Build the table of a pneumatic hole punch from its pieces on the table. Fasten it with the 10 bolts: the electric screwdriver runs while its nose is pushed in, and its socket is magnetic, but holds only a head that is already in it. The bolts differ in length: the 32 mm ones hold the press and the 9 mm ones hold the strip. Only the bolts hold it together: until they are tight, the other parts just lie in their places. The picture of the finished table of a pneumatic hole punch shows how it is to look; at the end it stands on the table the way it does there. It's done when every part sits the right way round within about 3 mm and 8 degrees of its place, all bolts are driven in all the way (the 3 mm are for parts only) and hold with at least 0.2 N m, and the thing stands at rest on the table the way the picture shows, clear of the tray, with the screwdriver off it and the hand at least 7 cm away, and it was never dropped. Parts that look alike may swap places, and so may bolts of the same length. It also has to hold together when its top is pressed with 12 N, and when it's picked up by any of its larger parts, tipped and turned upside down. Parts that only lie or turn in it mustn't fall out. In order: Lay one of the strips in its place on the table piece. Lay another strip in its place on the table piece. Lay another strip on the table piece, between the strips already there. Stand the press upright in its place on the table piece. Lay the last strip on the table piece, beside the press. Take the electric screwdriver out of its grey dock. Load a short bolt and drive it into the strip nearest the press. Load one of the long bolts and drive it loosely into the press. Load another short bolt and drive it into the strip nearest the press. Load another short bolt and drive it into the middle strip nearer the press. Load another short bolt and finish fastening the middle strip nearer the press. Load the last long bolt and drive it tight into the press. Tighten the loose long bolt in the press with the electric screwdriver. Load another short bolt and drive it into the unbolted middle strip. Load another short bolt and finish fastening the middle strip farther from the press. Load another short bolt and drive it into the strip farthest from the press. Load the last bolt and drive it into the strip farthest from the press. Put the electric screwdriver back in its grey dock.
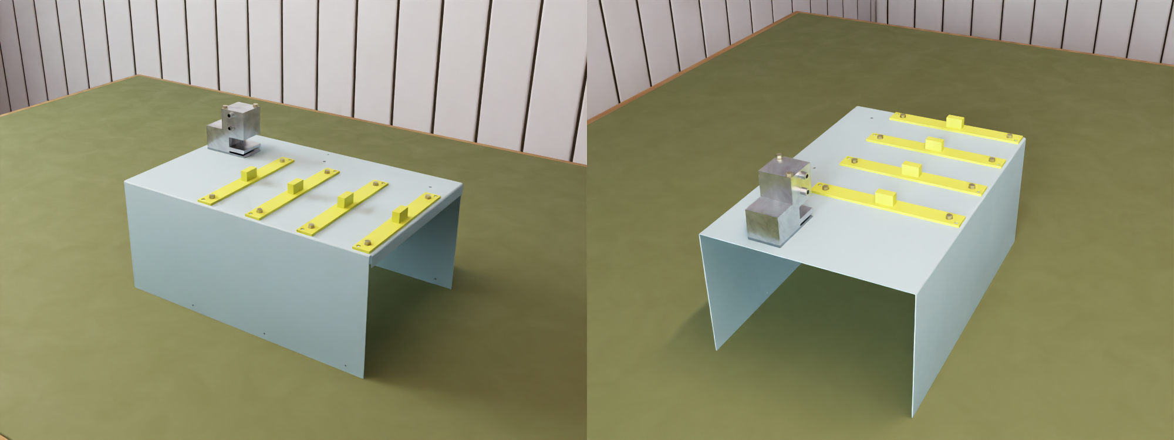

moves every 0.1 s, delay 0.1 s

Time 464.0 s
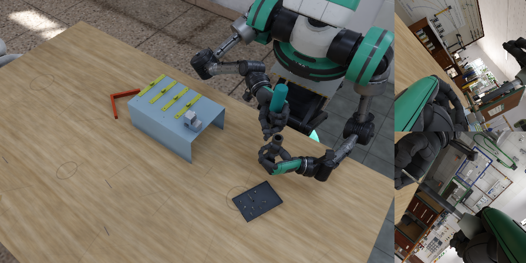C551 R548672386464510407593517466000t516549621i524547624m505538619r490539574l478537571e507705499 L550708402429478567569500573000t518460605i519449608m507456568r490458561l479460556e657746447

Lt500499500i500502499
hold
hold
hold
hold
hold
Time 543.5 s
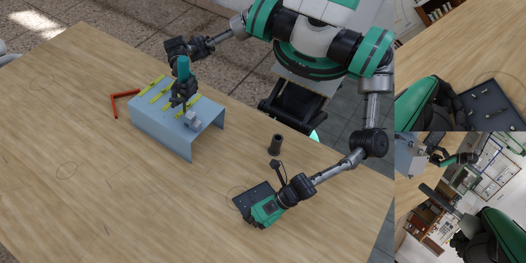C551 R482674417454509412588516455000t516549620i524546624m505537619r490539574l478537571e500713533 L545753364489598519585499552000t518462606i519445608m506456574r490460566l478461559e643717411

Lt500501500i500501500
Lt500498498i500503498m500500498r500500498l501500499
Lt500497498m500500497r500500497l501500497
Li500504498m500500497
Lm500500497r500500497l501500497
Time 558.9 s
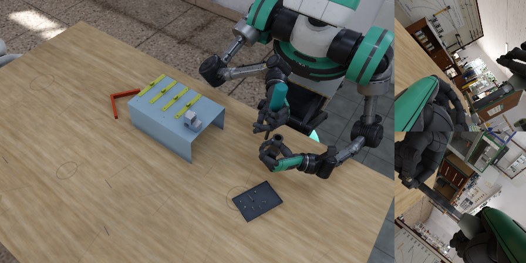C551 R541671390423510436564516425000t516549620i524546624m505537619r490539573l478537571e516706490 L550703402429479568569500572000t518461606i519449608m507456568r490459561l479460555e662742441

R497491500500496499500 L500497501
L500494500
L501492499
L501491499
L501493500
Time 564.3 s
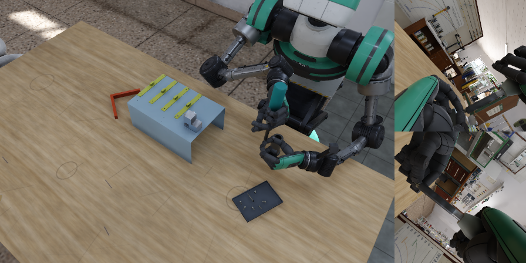C551 R540671391420508440560515422000t516549620i524546624m505537619r490539573l478537571e516707490 L550700402429479568569500572000t518461606i519449608m507456568r490458560l479460554e662741439

R500499500500499499500
R501499499500497500500
hold
R500499502501504499500
R499499503500507499500
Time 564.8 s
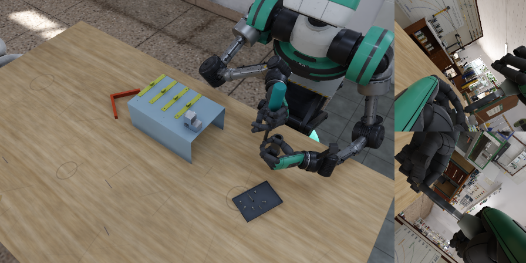C551 R540672391421508439562515423000t516549620i524546624m505537619r490539573l478537571e516707491 L550700402429479568569500572000t518461606i519449608m507456568r490458560l479460554e662741439

R501500502500503500500
R501500501500498500500
R500500500501497499500
L500498500
hold
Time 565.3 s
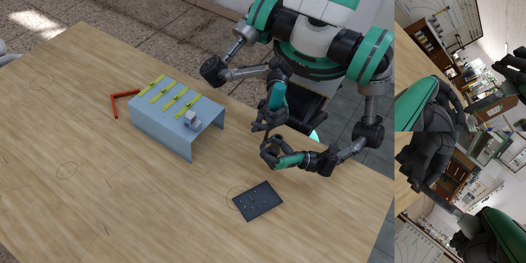C551 R540672391420509441560515421000t516550620i524546624m505537619r490539573l478537571e516707490 L550700402429479568569500572000t518461606i519449608m507456568r490458560l479460554e662741439

hold
hold
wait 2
R501499500
hold
hold
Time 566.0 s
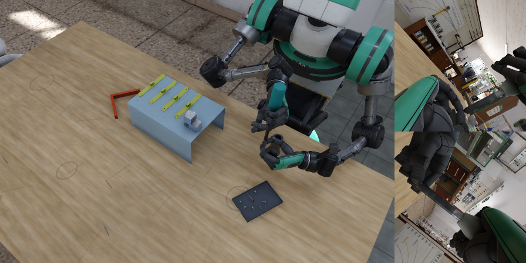C551 R540672391420509441560515421000t516550620i524546624m505537619r490539573l478537571e516707490 L550700402429479568569500572000t518461606i519449608m507456568r490458560l479460554e662741439

R500499501
L500499501
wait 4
R501498500
hold
hold
hold
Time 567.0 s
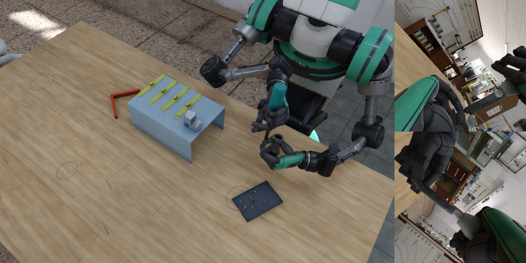C551 R540672391420509440560515421000t516550620i524546624m505537619r490539573l478537571e516707490 L550699402429479568569500572000t518461606i519449608m507456568r490458560l479460554e662741439

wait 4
L500499501
Lt501498499r500500501
Ll500500501
L500500501m500500501r500501501
L500502501i500502499
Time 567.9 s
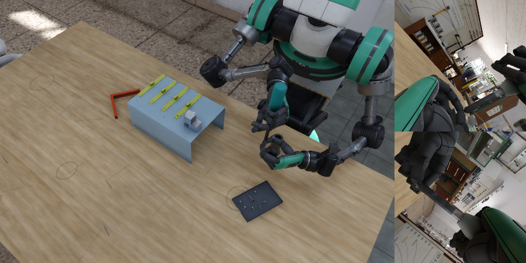C551 R540672391420509440560515421000t516550620i524546624m505537619r490539573l478537571e516707490 L550699402429479568569500572000t518462606i519449608m507456568r490458560l478460555e662741439

L500504501
L500505501t500498499
L500505500
L501505500
L501505500
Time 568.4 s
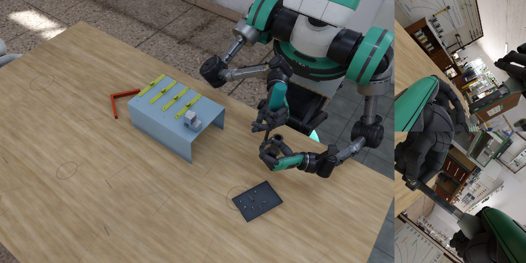C551 R540672391420509440560515421000t516550620i524546624m505537619r490539573l478537571e516707490 L550702402429479568569500572000t518462606i519449608m507456568r490459561l478460555e661742440

L500502501
L500500501
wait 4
R500498501
R500497501
R500496501
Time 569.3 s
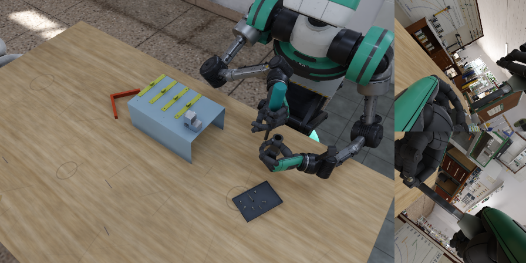C551 R540671391420509440560515421000t516550620i524546624m505537619r490539573l478537571e516707490 L550703402429479568569500572000t518462606i519449608m507456568r490459561l478460555e661742441

R501496501
R503491500500499498500e498492497
R506484497499498496500e495483494
R512476495498497492500e495473491 L500497500
R518471493497496488500e499472488 L500494500
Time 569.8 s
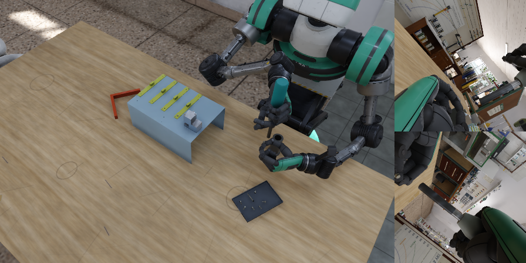C551 R542667390421510439562512422000t516550620i524546624m505537619r490539573l478537571e515703488 L550703402429479568569500572000t518462606i519449608m507456568r490459561l478460555e661742441

R522468494496495487500e501472488 L501491500
R521471495496495488500e502477489 L501491500
R516476496497496490500e502482492 L501493500
R510483497498497493500e501487496
R505490499499499496500
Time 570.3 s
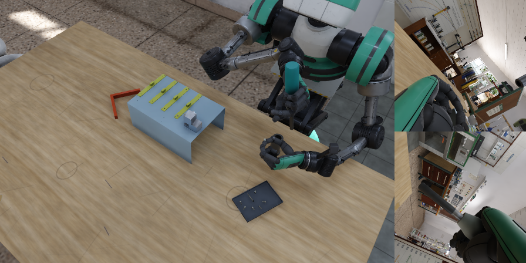C551 R551654386429520433568494427000t516550620i524546624m505537619r490539573l478537571e516690483 L550699402429479568569500572000t518462606i519449608m507456568r490459561l478460555e662742439

hold
hold
hold
hold
L500499501
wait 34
R500499501
R496502502501500502500
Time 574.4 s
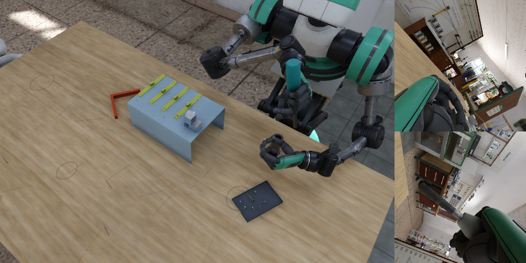C551 R552652386430521432568492427000t516550620i524546624m505537619r490539573l478537571e516689482 L550699402429479568569500572000t518462606i519449608m507456568r490459561l478460555e662742439

R491507503502499505500i490476485
R483514505504499509500 Lt499498499
R477520508506500513500
R476525508506500513500
R479527506505500511500 Lt500498499
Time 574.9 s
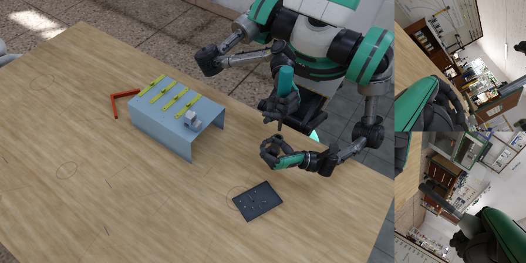C551 R544659389427514433569507428000t516550620i524546624m505537619r490539573l478537571e511690487 L550699402429479568569500572000t517461606i519449608m507456568r490459561l478460555e662742439

R487523503504500507500
R495516500
R500508500
hold
hold
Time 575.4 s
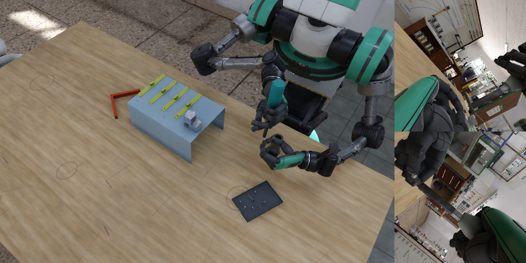C551 R540668390427510433568516428000t516550620i524546624m505537619r490539573l478537571e507694494 L550699402429479568569500572000t517461606i519449608m507456568r490459561l478460555e662742439

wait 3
Lt501497499i501503498
hold
Ri490475484 Lm500500499r500500499l501500499
hold
hold
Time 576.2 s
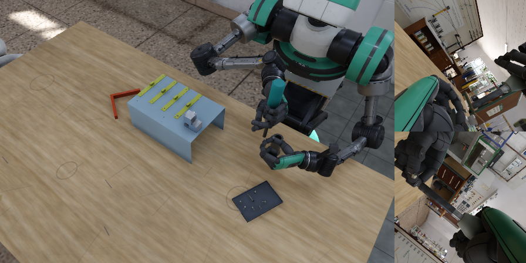C551 R540668390427510433568516428000t516550620i524546624m505537619r490539573l478537571e507694494 L550699402429479568569500572000t518461606i520449608m507456568r490459561l478460555e662742439

hold
Ri490475485
Lr500499500
hold
hold
hold
hold
hold
hold
hold
hold
hold
Ri490475484
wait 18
R501502500
R503507500
R504508500
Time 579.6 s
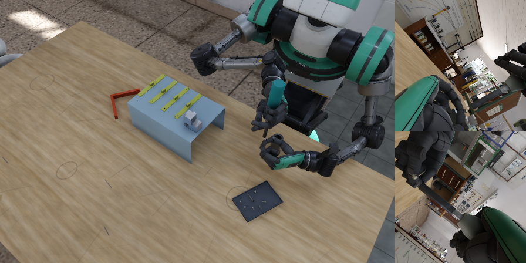C551 R540669390426510433568516428000t516550620i524546624m505537619r490539573l478537571e507694494 L550699402429479568569500572000t518461606i520449608m507456567r490458560l479460554e662742439

L500499500
R501500501501500500500 Lt501497498
R501500501
hold
R501500501
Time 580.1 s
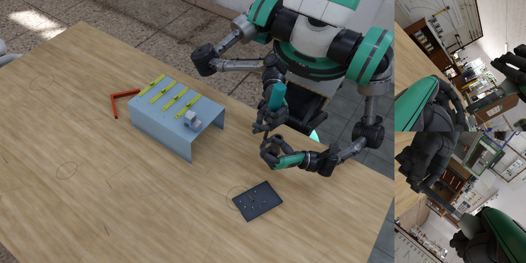C551 R541671389426510433568516428000t516550620i524546624m505537619r490539573l478537571e507696494 L550699402429479568569500572000t518461606i520449608m507456567r490458560l479460554e662741439

R500500501
R499500501
R500500499500498499500
R501500497500494500500
R501500498500496500500
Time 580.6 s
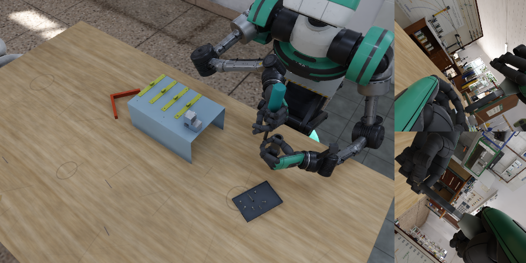C551 R541672389428510431569516429000t516550620i524546624m505537619r490539573l478537571e507696494 L550699402429479568569500572000t518461606i520449608m507456567r490458560l479460554e662741439

R500499501500503500500
R499499503500509500500 Lt501497499
R499498505500512500500 L501499501
R499498504500507499500
R501499501500497499500
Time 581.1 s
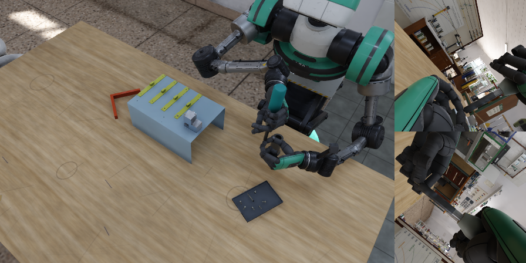C551 R540672390422509438562516423000t516550620i524546624m505537619r490539573l478537571e509696492 L550699402429479568569500572000t518461606i520449608m507456567r490458560l479460554e662741439

R503499498501489499500e490498511
R504499496501486500500
R503499498500492500500
R499500502500503499500
R498499503500508499500
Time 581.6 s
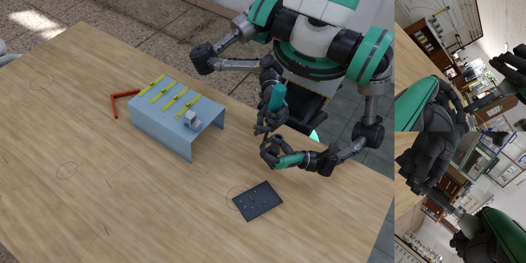C551 R542672389431509429572516432000t516550620i524546624m505537619r490539573l478537571e506696496 L550699402429479568569500572000t519461607i520449608m507456567r490458560l479460554e662741439

hold
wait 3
R501499501
hold
hold
hold
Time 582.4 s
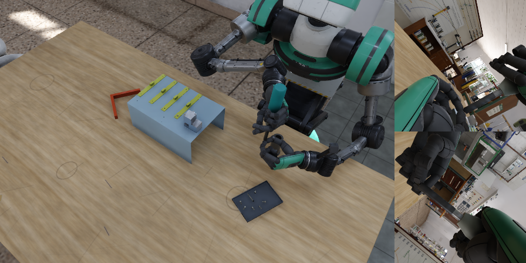C551 R541672390426510433568516428000t516550620i524546624m505537619r490539573l478537571e507696494 L550699402429479568569500572000t518461607i520449608m507456567r490458560l479460554e662741439

Li500502499
L500499500t500498499m500500501l500500501
L500500500r500500501
L499502500
L499505500
L500506500
L501506500
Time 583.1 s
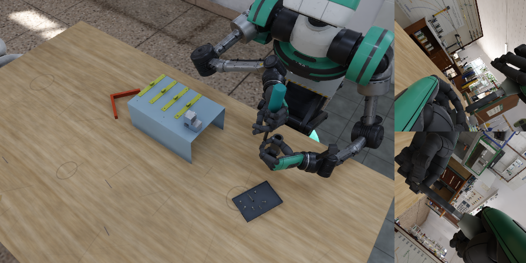C551 R541672390426509433567516428000t516550620i524546624m505537619r490539573l478537571e507696494 L550701402429479568569500572000t518461607i519449608m507456568r490458561l479460555e661742439

L501505500t500497498
L501504500t499498499i500502499
Li500501499r500501500
Lm500500501
hold
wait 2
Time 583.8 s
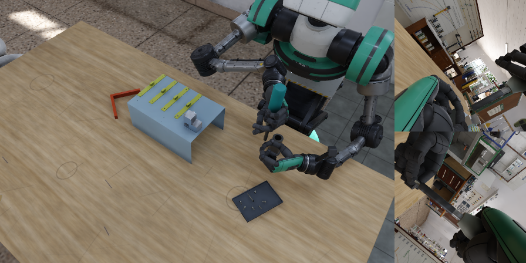C551 R541672390426509433568516428000t516550620i524546624m505537619r490539573l478537571e507696494 L550703402429479568569500572000t518460606i519450607m507456569r490459561l479460555e661742440

hold
hold
hold
hold
hold
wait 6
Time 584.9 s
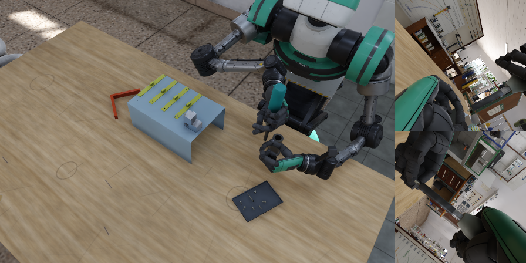C551 R541672390426509433568516428000t516550620i524546624m505537619r490539573l478537571e507696494 L550703402429479568569500572000t518460606i519450607m507456569r490459561l479460555e661742440

hold
hold
hold
hold
hold
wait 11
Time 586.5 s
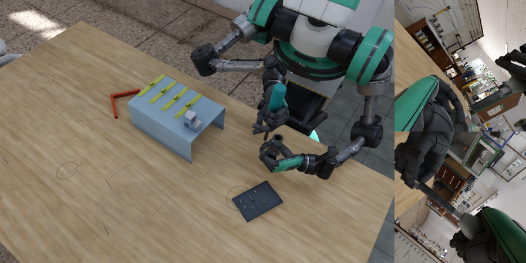C551 R541672390426509433568516428000t516550620i524546624m505537619r490539573l478537571e507696494 L550703402429479568569500572000t518460606i519450607m507456569r490459561l479460555e661742440

hold
hold
hold
hold
hold
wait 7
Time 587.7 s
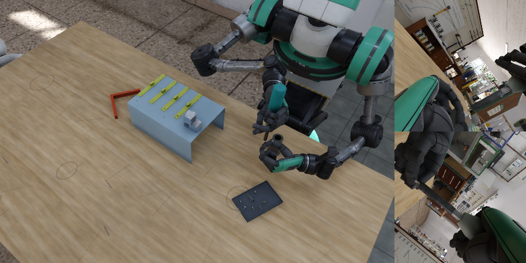C551 R541672390426509433568516428000t516550620i524546624m505537619r490539573l478537571e507696494 L550703402429479568569500572000t518460606i519450607m507456569r490459561l479460555e661742440

hold
hold
hold
hold
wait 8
Re504507498
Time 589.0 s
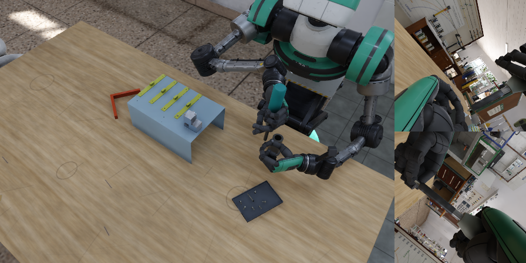C551 R541672390426509433568516428000t516550620i524546624m505537619r490539573l478537571e507696494 L550703402429479568569500572000t518460606i519450607m507456569r490459561l479460555e661742440

Re509516496
Re511519496
hold
hold
R500499501
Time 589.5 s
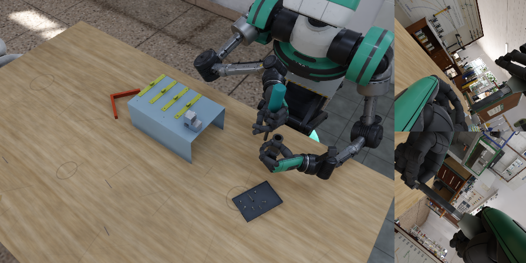C551 R541672389426510433568516428000t516550620i524546624m505537619r490539573l478537571e510702493 L550703402429479568569500572000t518460606i519450607m507456569r490459561l479460555e661742440

hold
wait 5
L500500501i500500499r500500501l500501501
Lt500499500i500499500m499500502r500500502l500501502
L500501501t500505500i499492501r500499503l501502503
Li499491501m500500502r500500503
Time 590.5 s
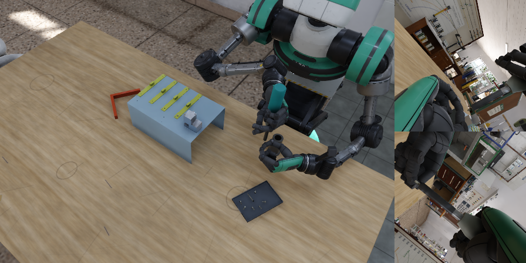C551 R541672390426509433568516428000t516550620i524546624m505537619r490539573l478537571e510702493 L550703402429479568569500572000t518460606i519449607m507456569r490459562l478461556e661742440

L500501501t500505500m500500502l500500502
L501501501m500500502
L502502499m500500502r500501501
L505502496m500500502l500500501
R498500505503499499500 L510504492
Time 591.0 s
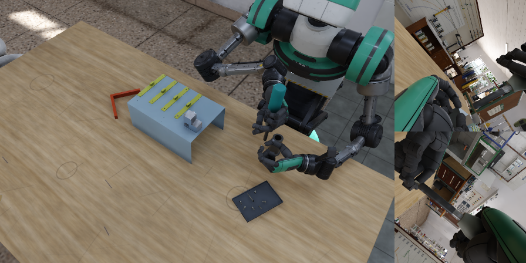C551 R541672390426509433568516428000t516550620i524546624m505537619r490539573l478537571e510702493 L550704402429479568569500572002t517465606i518440608m506456573r490460565l479461559e661743441

R494502511506497499500 L515506488
R487503521510495499500 L512506488498499497500
R480505530513492498500 L504506490495499494500
R476506537515489498500 L499509488489500488500
R475507540516488498500 L497514483484500482500
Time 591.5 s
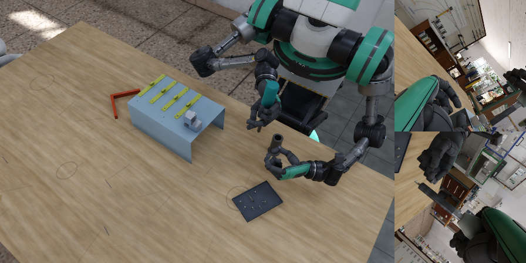C551 R537674397431518430573523435000t516550620i524546624m505537619r490539573l478537571e505700500 L555707396428484567568500573002t517465606i518440608m506456574r490460566l479461560e664741439

R477507536514489498500 L497517479481500478500
R481506530511490498500 L497519478480500477500
R480507529509488499500 L497517479481500479500
R477508533509486499500 L497515482483499482500
R477507534507486499500 L496514484483499481500
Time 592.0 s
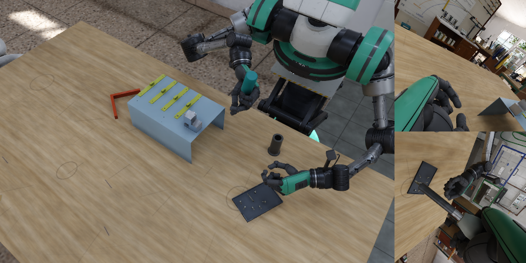C551 R526679415447535422584533458000t516550620i524546624m505537619r490539573l478537571e495699520 L553718386431531566569499573002t517465606i518440608m506456574r490460566l479461560e666730423

R480506529505488499500 L495515484482499479500
R479508528504487500500 L494514484482499480500
R475511531503484500500 L494514485484500482500
R475511533501484500500 L494515486483500481500
R478509531500485501500 L493517485481500479500
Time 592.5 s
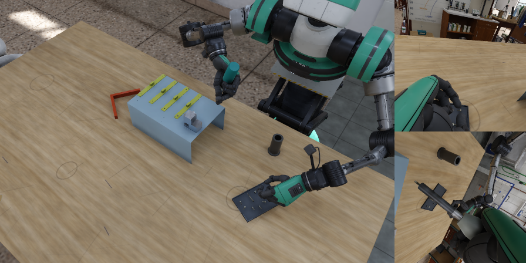C551 R516684431468541414592536483000t516550620i524546624m505537619r490539573l478537571e493698542 L550728377447569550568499573002t517465606i518440608m506456574r490460566l479461560e662721414

R480511528500486501500 L493519483480499478500
R481516525500487501500 L493520482480499478500
R485519518501490501500 L494517485483499481500
R493518509501495500500 L496512490487500487500
R498512503 L498506494493500493500
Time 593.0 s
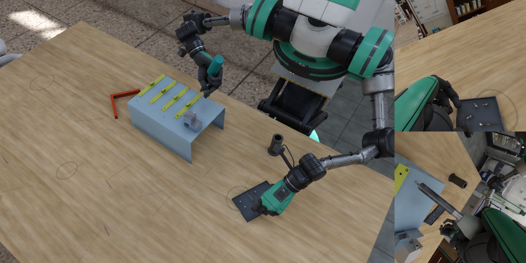C551 R507692445488539409592538504000t516550620i524546624m505537619r490539573l478537571e496698559 L548739368478595521567499574002t517465606i518440608m506456574r490460566l479461560e652714408

R501505501501500500500 L500502498497500497500
hold
hold
hold
hold
hold
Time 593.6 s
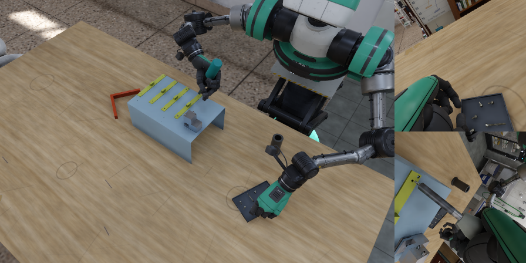C551 R507695445489539409592538506000t516550620i524546624m505537619r490539573l478537571e497699560 L547741366484598515567499574002t517465606i518440608m506456574r490460566l479461560e649714408

hold
hold
hold
hold
hold
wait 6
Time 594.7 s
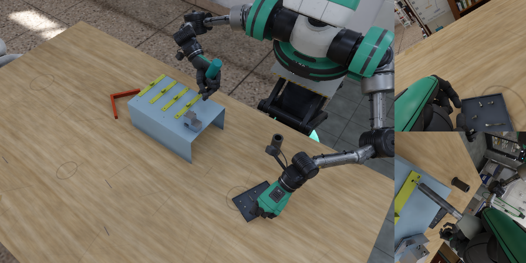C551 R507695445489539409592538506000t516550620i524546624m505537619r490539573l478537571e497699560 L547741366484598515567499574002t517465606i518440608m506456574r490460566l479461560e649714408

R500500500
R499502499
R499504499
R500504500
R501502501
R502501501
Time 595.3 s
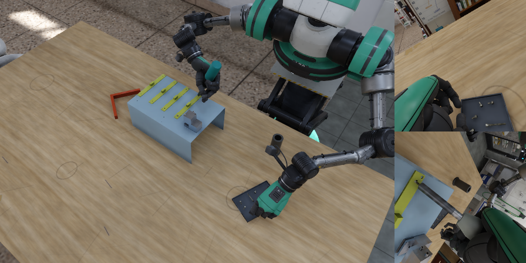C551 R506697445489539409592538506000t516550620i524546624m505537619r490539573l478538571e497699560 L547741366484598515567499574002t517465606i518440608m506456574r490460566l479461560e649714408

R502501500
R502501499
hold
R500499499
hold
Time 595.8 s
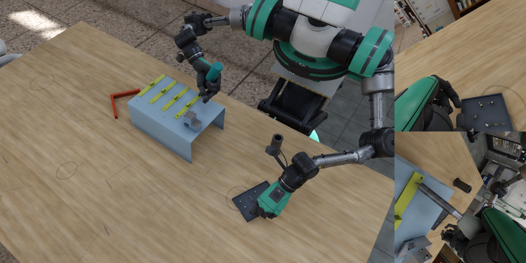C551 R507697444489540409592538506000t516550620i524546624m505537619r490539573l478538571e497700559 L547741366484598515567499574002t517465606i518440608m506456574r490460566l479461560e649714408

R502498500
R502499500
hold
R499498501497500498500
R497494505494500495500
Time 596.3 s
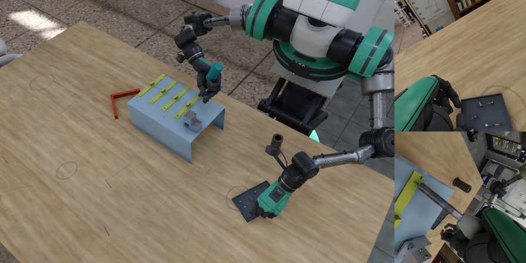C551 R507697444489540409592538506000t516550620i524546624m505537619r490539573l478538571e497700559 L547741366484598515567499574002t517465606i518440608m506456574r490460566l479461560e649714408

R495492508491500493500
R494491509488500491500
R493492510488500490500
R492493511488501490500
R491495511489501491500e516523508
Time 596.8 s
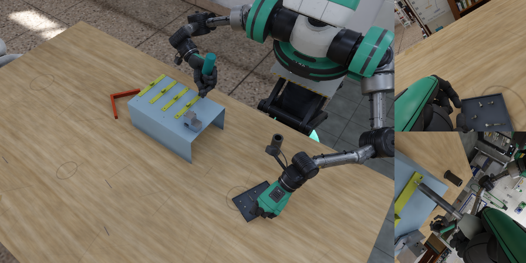C551 R505693448494525403596528501000t516550620i524546624m505537619r490539573l478538571e502704566 L547741366484598515567499574002t517465606i518440608m506456574r490460566l479461560e649714408

R492495510490501492500
R495496508492500494500
R497498505
R499499502499500499500
hold
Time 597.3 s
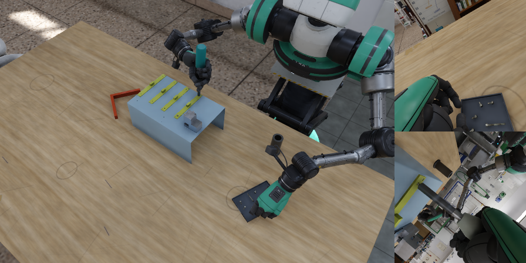C551 R501691452495510401599517497000t516550620i524546624m505537619r490539573l478537571e508714568 L547741366484598515567499574002t517465606i518440608m506456574r490460566l479461560e650713408

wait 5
R500501500
R500502500
hold
R500502500
R500503500
hold
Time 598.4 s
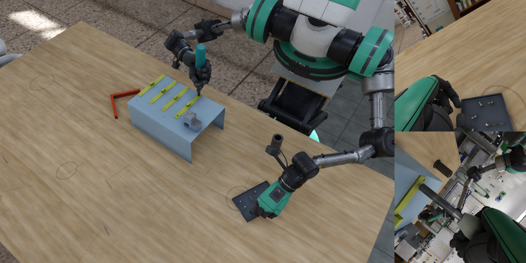C551 R501691452495511401599517497000t516550620i524546624m505537619r490539573l478538571e508714568 L547741366484598515567500574002t517465606i518440608m506456574r490460566l479461560e650713408

hold
hold
R500503501
hold
hold
